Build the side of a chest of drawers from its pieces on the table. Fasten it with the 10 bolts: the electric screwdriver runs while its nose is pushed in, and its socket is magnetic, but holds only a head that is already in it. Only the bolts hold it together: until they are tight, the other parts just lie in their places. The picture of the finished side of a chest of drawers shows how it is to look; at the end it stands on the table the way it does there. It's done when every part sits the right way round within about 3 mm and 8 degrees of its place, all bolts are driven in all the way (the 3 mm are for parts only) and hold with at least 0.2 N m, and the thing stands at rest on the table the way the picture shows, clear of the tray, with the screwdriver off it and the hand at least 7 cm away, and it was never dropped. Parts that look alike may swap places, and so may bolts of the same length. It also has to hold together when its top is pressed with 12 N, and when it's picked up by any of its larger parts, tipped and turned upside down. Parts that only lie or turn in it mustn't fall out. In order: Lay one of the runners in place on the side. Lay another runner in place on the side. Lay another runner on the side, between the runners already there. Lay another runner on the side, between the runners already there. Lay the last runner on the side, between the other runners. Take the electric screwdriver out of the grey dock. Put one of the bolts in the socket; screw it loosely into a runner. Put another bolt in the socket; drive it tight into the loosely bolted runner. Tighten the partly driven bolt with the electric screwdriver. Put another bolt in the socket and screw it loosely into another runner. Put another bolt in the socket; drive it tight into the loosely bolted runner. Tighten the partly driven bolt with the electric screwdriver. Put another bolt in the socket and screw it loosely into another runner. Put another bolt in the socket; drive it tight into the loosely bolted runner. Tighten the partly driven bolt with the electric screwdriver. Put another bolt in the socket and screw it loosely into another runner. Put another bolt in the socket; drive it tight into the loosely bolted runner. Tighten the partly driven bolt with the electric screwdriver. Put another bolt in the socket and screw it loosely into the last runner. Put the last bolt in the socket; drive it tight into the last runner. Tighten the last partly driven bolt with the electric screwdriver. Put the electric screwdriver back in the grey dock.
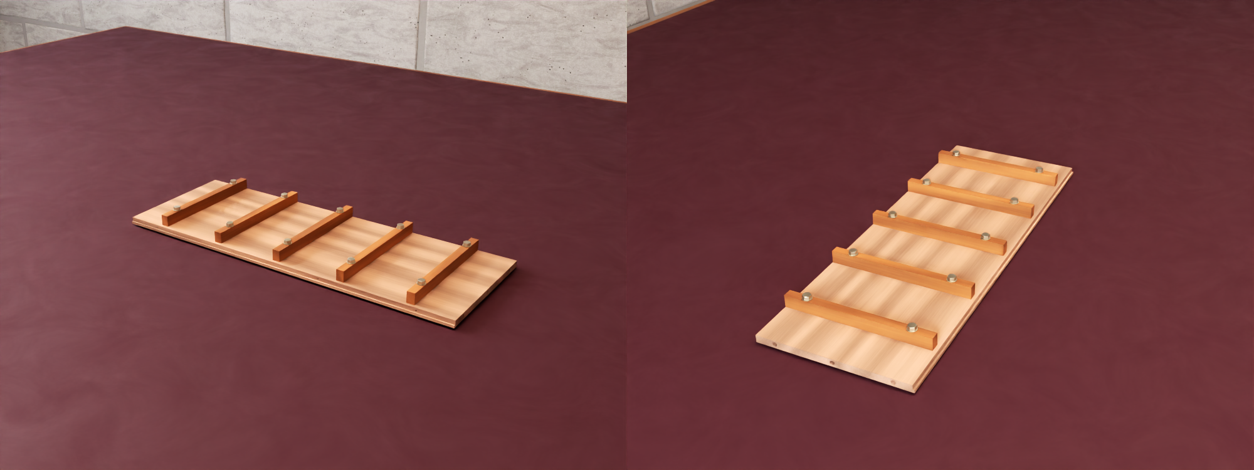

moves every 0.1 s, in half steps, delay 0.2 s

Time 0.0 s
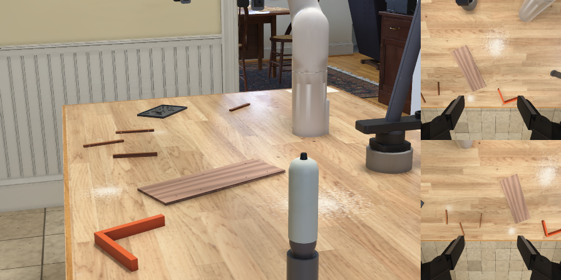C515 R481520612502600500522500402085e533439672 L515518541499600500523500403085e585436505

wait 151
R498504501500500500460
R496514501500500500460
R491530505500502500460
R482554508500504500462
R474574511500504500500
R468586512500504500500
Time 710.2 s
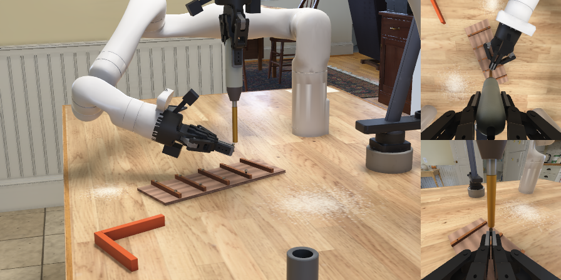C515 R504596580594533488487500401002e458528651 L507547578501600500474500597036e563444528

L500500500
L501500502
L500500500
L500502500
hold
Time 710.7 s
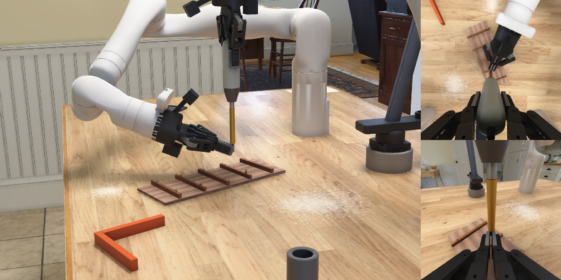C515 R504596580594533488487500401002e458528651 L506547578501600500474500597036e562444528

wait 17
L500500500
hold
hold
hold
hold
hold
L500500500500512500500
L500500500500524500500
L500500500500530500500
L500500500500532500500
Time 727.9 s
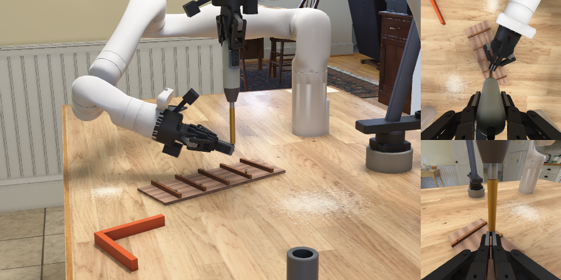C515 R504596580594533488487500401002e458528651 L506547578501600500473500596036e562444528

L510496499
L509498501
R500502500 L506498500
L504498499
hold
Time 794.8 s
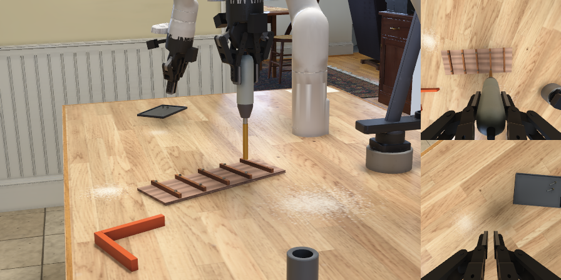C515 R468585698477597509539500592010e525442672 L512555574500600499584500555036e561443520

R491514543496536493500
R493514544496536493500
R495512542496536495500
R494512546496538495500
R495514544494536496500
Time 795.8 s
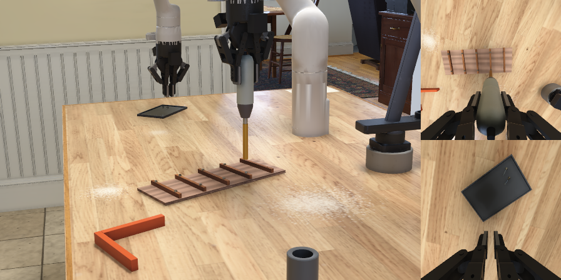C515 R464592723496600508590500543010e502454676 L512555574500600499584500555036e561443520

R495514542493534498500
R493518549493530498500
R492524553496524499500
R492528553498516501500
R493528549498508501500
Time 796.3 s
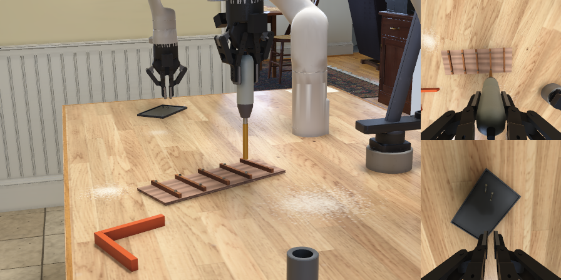C515 R463596734500600503599500515010e493462685 L512555574500600499584500555036e561443520

R495522535
R497514522
R499506509
hold
R500500500
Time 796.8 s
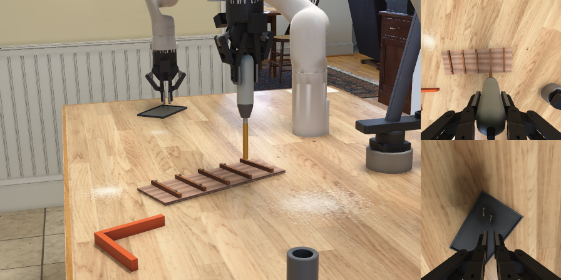C515 R461602745500600501600500507010e489469694 L512555574500600499584500555036e561443520

hold
R500500500
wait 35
R499500503496500499500
R500502506489500499500
R501504510481500500500
R499506511474500498500
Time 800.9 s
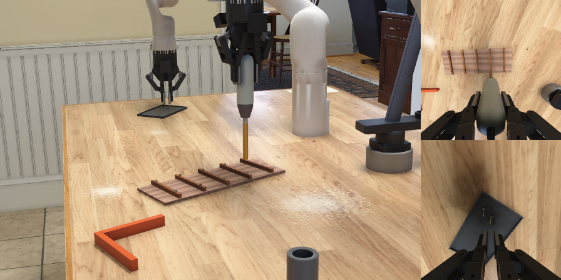C515 R461602745500600501600500508010e489470695 L512555574500600499584500555036e561443520

R497506511470502497500
R497508511470502497500
R500510513470502499500
R499510509477500499500
R502514506487500500500
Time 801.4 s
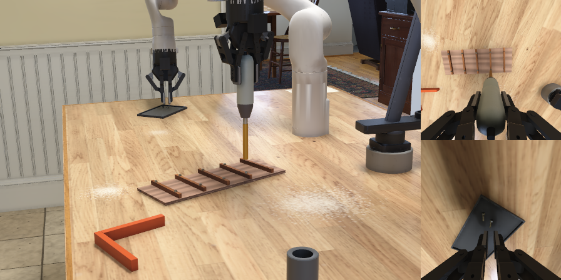C515 R461603748502598478600499507010e488479711 L512555574500600499584500555036e561443520

R497514499494500502500
R501512502
R498508501
R498506501
R500506500
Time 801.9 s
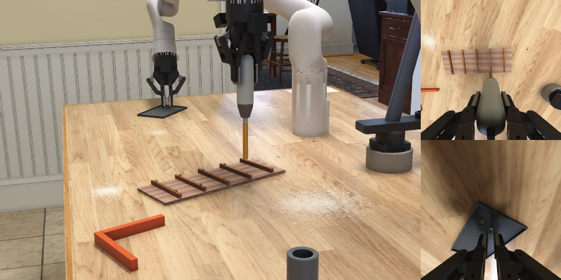C515 R461606749502594467600500507010e489486720 L512555574500600499584500555036e561443520

hold
R500504500500500500495
R500504500500500500495
R500504500500500500495
R501504497500500500494
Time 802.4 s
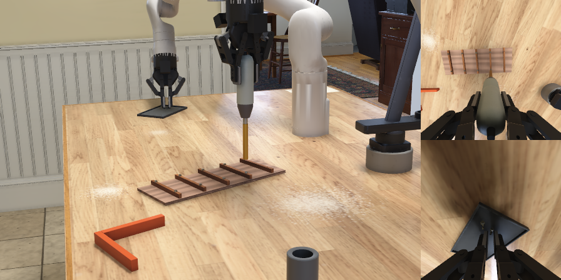C515 R460607749502594467600500507003e488486720 L512555574500600499584500555036e561443520

hold
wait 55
R501502497
R501492497
R501480497
R501454497502498499500
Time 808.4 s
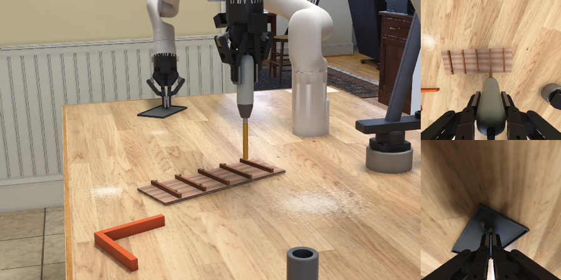C515 R460607749502595467600501507002e488486720 L512555574500600499584500555036e561443520

R503434495502494499500
R503434484504486501500
R508454472506478500500
R510470459508470499500
R509476457511466501500
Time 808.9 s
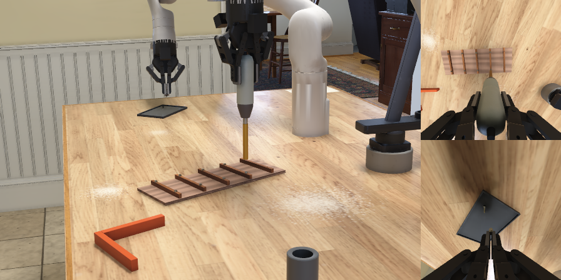C515 R461595748503595469599501512002e492478715 L512555574500600499584500555036e561443520

R510478455511464503500
R510478455512464505500
R510478455512464505500
R512480454512464505500
R512480454510464505500
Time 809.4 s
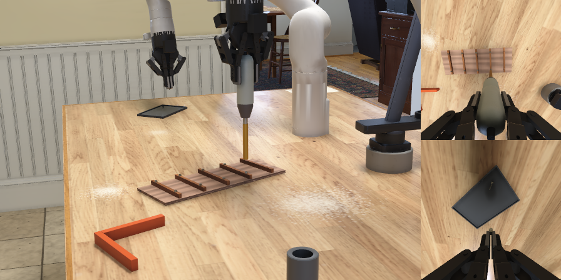C515 R464588736508598480591501541002e495466701 L512555574500600499584500555036e561443520

R509480455511464507500
R508480453509464508500
R510480453509464508500
R512478454509464510500
R510480453508464510500
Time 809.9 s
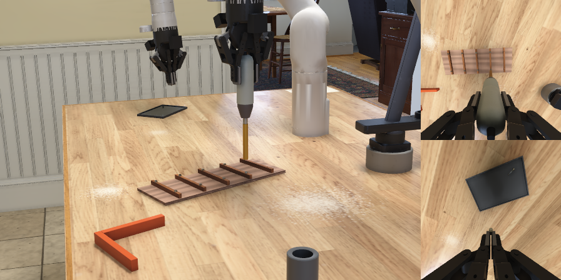C515 R467583724507599492572500570002e504455687 L512555574500600499584500555036e561443520

R510480453508464510500
R510478455505464509500
R509478455506466511500
R509480455504466511500
R510480453504464511500
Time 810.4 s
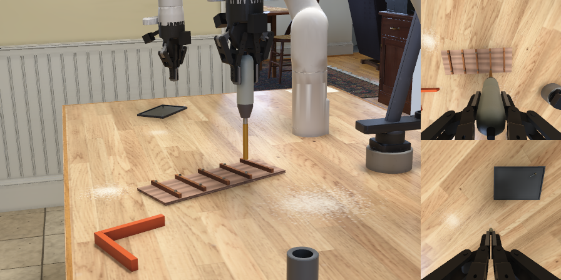C515 R470578711499600501544500590002e518445678 L512555574500600499584500555036e561443520

R510478455504464511500
R512478452502464512500
R512478452500464513500
R510478455500466513500
R510480453499466511500
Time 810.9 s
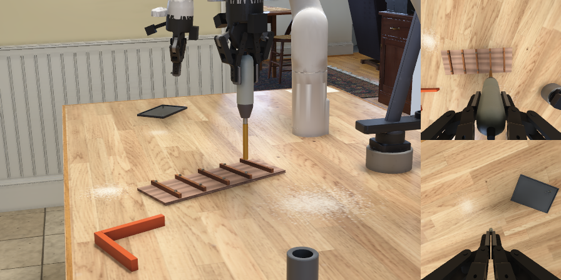C515 R473573700488599502515500599002e534439674 L512555574500600499584500555036e561443520

R510480453497464511500
R510480453497464511500
R510480453495464512500
R512480452495464512500
R510480453494464513500
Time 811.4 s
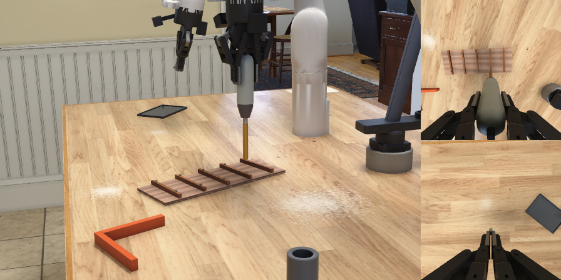C515 R476567686476597495478500598002e549436671 L512555574500600499584500555036e561443520

R509480451493464511500
R510482453492464509500
R510486455492466509500
R510496455492468509500
R509504457492468509500
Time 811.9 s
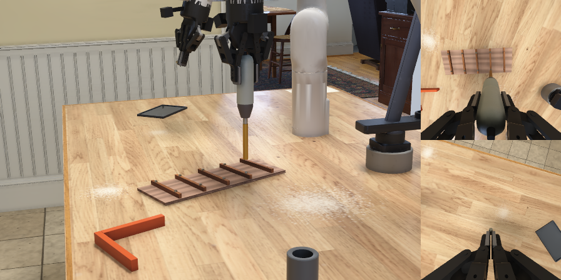C515 R478561674470594482447500585002e558435669 L512555574500600499584500555036e561443520

R510510459492468507500
R510514459492468507500
R509518457490468508500
R510520455490468508500e465504522
R512520454489466506500
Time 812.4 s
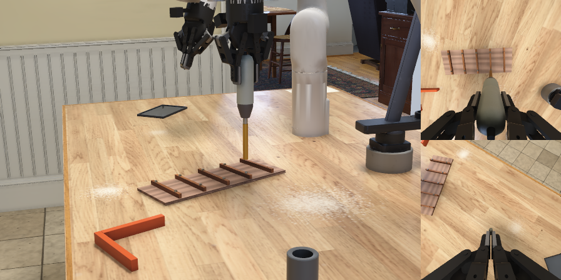C515 R481562662471590467424500565002e557435670 L512555574500600499584500555036e561443520

R514520451487464506500
R512520452487464504500
R512520452489464504500
R512520452489464504500
R514520451487464504500
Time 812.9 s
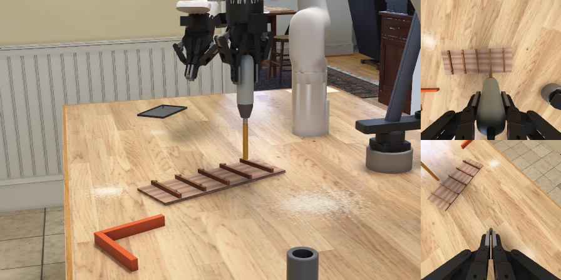C515 R484568649480584450407500537002e545437676 L512555574500600499584500555036e561443520

R514518451486464502500
R512518454487464500500
R512520454487464500500
R512520454487464500500 L501496502500496500500
R516520451487464498500 L503494503500490500500
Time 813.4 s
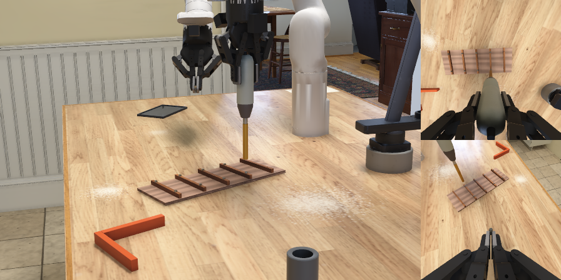C515 R487573636498577437400500504002e528442684 L512555574500600499584500555036e561443520

R514520453489464497500 L506492504500480500500
R514520453489464497500 L508490506500472500500
R512520454489466497500 L509488508500468500500
R514520453488464495500 L511488507500466500500
R512520454490464495500 L511488507500464500500
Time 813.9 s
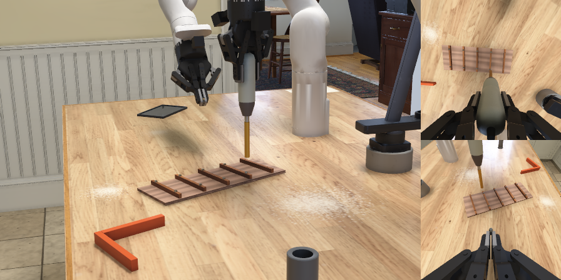C515 R491579624521569431405500470002e509452687 L514554575500600499575500566036e562442521

R514518453489464493500 L511488507500464500500
R514518453489464493500 L509488510500464500500
R514520453491464492500 L509488508500464500500
R514520453491464492500 L511488507500464500500
R514520453491464490500 L511488509500464500500
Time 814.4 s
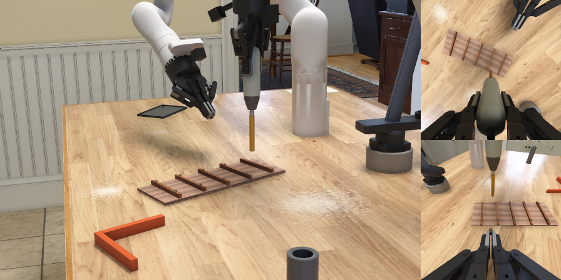C515 R495584611547561436420500440002e489465683 L516551576501600500549500587036e565442522

R512520454492464490500 L511488509500464500500
R514520453492464490500 L511488507500466500500
R513520456492464490500 L511486507500466500500
R516520457494466489500 L509488508500464500500
R522520457497468490500 L509488510500464500500
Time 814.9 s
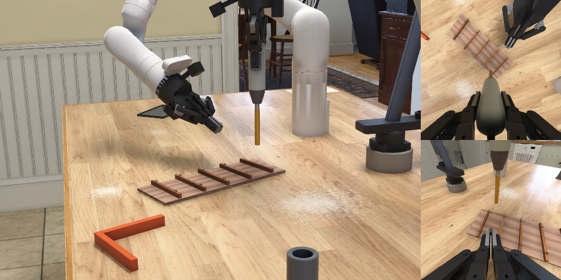C515 R498589598571551452444500417002e474482668 L520548578501600500517500599036e569441524

R533520458498472492500 L509488508500466500500
R549520463496482495500 L508488506500470500500
R562516470497490497500e503510459 L508492504500476500500
R560510478 L506498504500482500500
R549502484 L503502503500486500500
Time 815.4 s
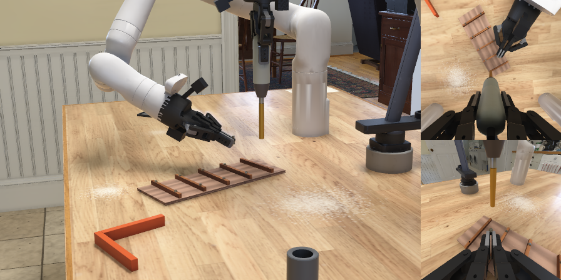C515 R504594588585544471468500405002e467498651 L522546580501600500488500599036e571440524

R532498490 L503506501
R521498493 L503506501500496500500
L503502501
R503500501
hold
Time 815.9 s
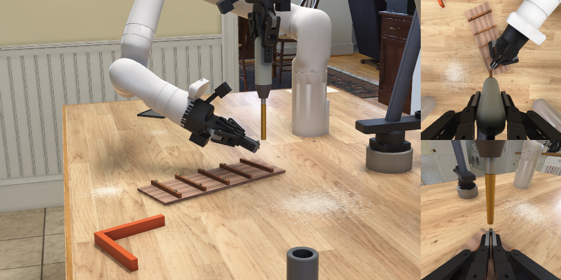C515 R518596583586543473470499405002e468496646 L523546581501600500474500597036e571440525

hold
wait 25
L498498501
L494498502
L490498503
L490498501
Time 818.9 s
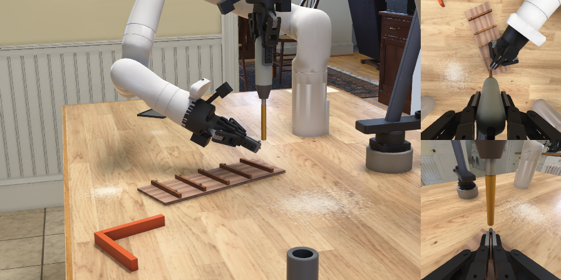C515 R518596583586542473470499405002e468496646 L523546581500600500474500596036e572440525

L492500501
L494502502
R500498500
L500500500
L500502500
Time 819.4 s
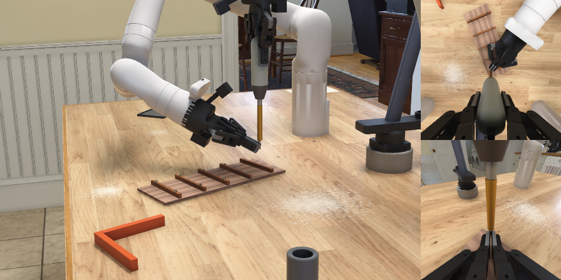C515 R518596583586542473470499405002e468496646 L521547581501600500474500596036e570441526

hold
L500504500
hold
hold
hold
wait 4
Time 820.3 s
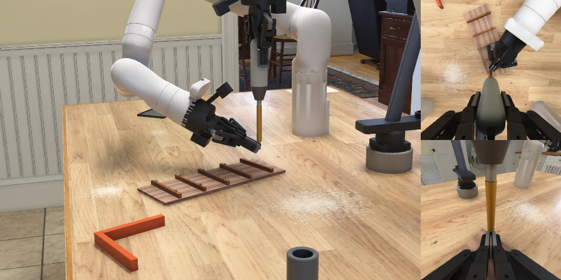C515 R518596583586543473470499405002e468496646 L521547581500600500474500596036e570441526

L500502500
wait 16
L500500500500510500500
L500500500500522500500
L500500500500530500500
L500500500500532500500
L500500500500532500500
L500500500500532500500
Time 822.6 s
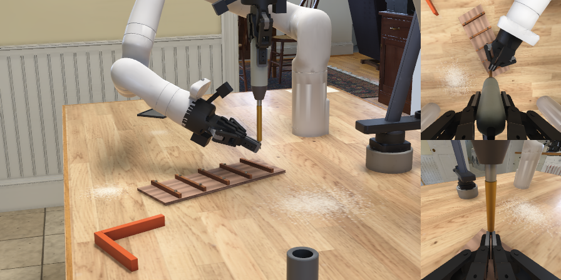C515 R518596583586543473470499405002e468496646 L521547581501600500484500599036e569441526

L499500498500532500500
L499500498500532500500
L500500500500532500500
L500500500500532500500
L500500500500530500500
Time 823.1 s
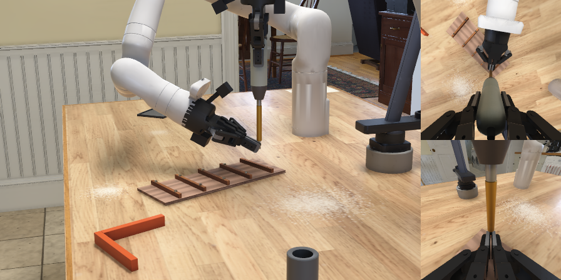C515 R518596583586543473470499405002e468496646 L521547581501600500518500598036e568441525

L500498500500530500500
L500500500500532500500
L500500500500532500500
L500500500500532500500
L500498500500532500500
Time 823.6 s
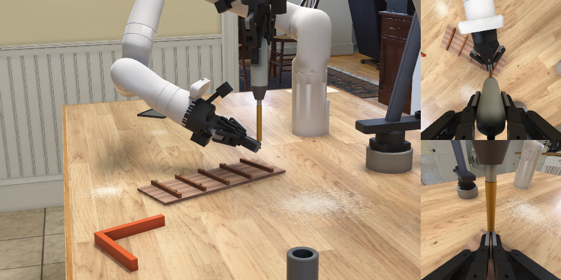C515 R518596583586543473470499405002e468496646 L521547582500600500546500589036e567441524

L500498500500532500500
L499498498500530500500
L500498500502530499500
L500498500500532500500
L500498500500532500500
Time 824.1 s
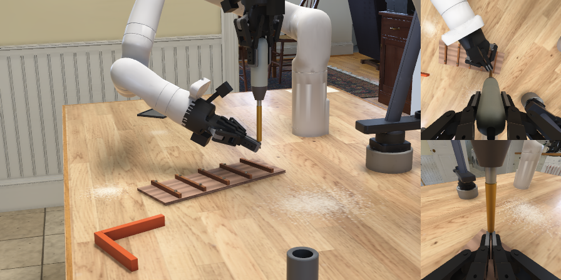C515 R518595583586543473470499405002e468496646 L520547582500600499570500571036e566442523

L500498500500530500500
hold
L500498500500498500500
L500500500500490500500
hold
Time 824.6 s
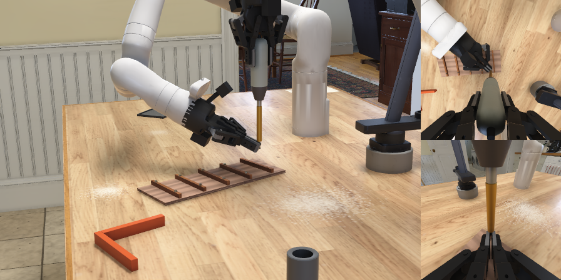C515 R518596583586543473470499405002e468496646 L520547582500600500586500551036e565442522

hold
hold
hold
L500498500
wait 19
R500500500500500500514
R500500500500500500504
hold
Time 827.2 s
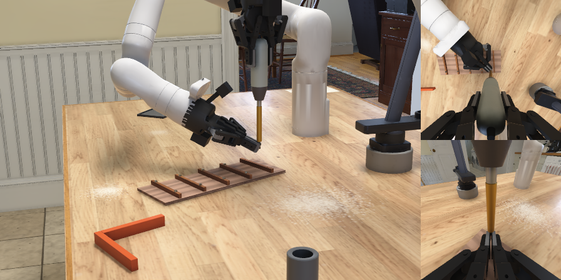C515 R518596583586543473470499405002e468496646 L520547582500600500584500555036e565442522

hold
hold
hold
hold
R496502501 L500496500
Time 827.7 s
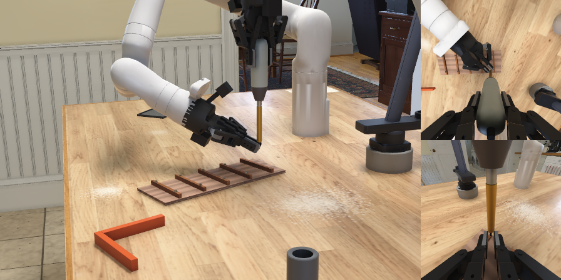C515 R518596583586543473470499405010e468496646 L520548582500600500584500555036e565442522

R492504502 L500492500
R487506504503500503500 L501490502
R485510505503500510500
R488514502506500517500
R496518501508500525500
R499518498509500529500
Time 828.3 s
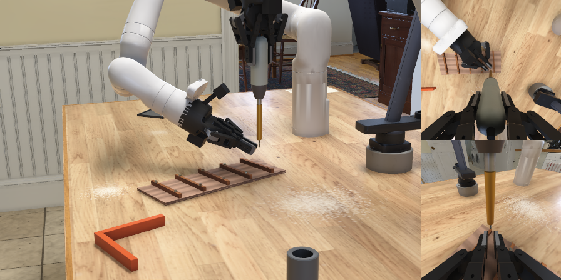C515 R515597584585546473470500405010e469495646 L520546582500600500584500555036e565442522

R498522501509500529500
R498522501507500521500 L502500499
R500522500504500511500 L508504499
R500520500502500506500 L517512501
R502516499 L524518503
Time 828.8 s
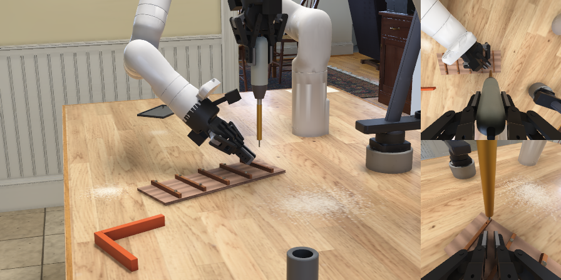C515 R515603584573565477470500405010e476484642 L521547582500600500584500555036e565442522

R500510500 L520526504
R500508500 L509528501
R498508501 L500528500
R499510503 L498524501
L498516501
